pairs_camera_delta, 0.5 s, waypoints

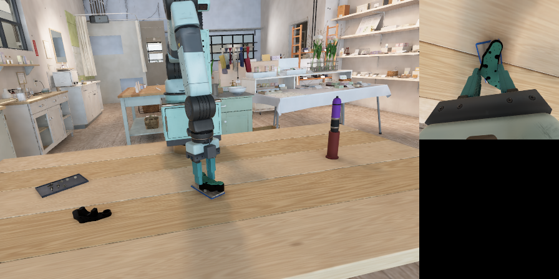R -15 120 794, 6 95 29, 79 -22 57, 39. Camera 392, -6 -95 -29

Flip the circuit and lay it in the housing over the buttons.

position x=-1 y=-6 z=-1 grip=+15
